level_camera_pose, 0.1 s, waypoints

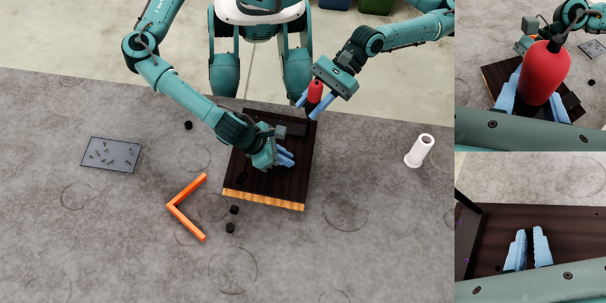R 160 1004 621, 71 70 4, 7 -1 -100, 11. L 194 873 682, -65 52 -56, -65 1 76, 33. Base. Camera 1830, 0 84 54, 100 0 0
R540751405571570504507499400011 L549718420435552444435501576033 B500500500

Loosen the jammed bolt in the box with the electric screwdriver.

R540754405569572505507500400011 L549718420434550444435501576010
